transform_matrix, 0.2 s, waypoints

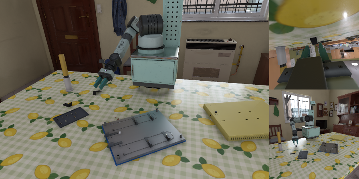R 118 -337 798, 82 -26 -51, 30 95 0, 34. Camera 1001 154 1282, -85 -25 -46, -26 96 -4
matrix: -0.485 0.303 0.820 0.118 0.153 0.953 -0.262 -0.337 -0.861 -0.001 -0.509 0.798; gripper: 0.034

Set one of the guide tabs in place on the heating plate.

matrix: -0.485 0.303 0.820 0.118 0.153 0.953 -0.262 -0.336 -0.861 -0.001 -0.509 0.793
